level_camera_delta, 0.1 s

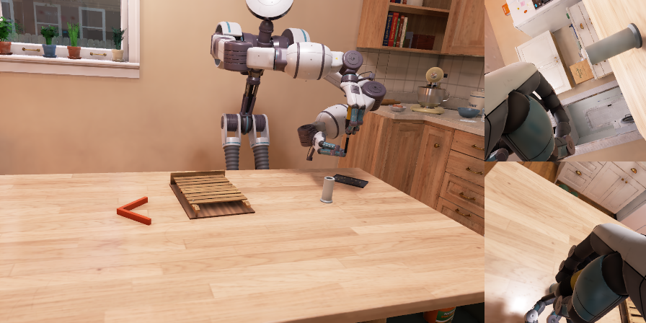R 439 268 1456, -6 99 13, 3 13 -99, 20, tips 22 38 153, 34 78 155, 9 80 154. L 440 374 1452, 83 7 -56, 54 18 82, 0, tips 25 -50 133, 28 -65 136, 9 -56 79. Base. Camera 539, 2 29 96, 100 -8 0

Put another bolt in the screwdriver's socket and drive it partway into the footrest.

R500504500500500500485t501524492i498491497m499485494 L500498500500500500500t500495497i501503498m500500500
